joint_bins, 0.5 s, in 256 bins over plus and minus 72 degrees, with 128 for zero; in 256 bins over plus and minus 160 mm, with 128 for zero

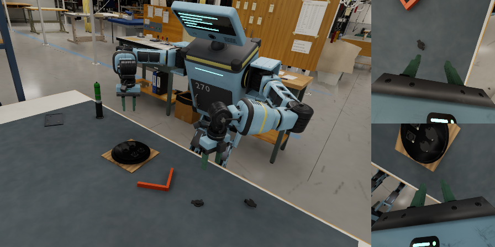R joints 115 49 -87 108 91 -92 9, 485 -238 962, 0 1 -100, 75 -66 -1, 37. L joints 106 48 -80 94 84 -94 -61, 538 284 931, -1 0 -100, -96 27 1, 60. Torso joints 423. Base. Camera 1191 592 1466, -73 -50 -47, -60 79 10

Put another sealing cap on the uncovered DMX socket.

138 145 136 139 140 115 153 85 122 117 123 105 123 139 53 138 128 128 128 128
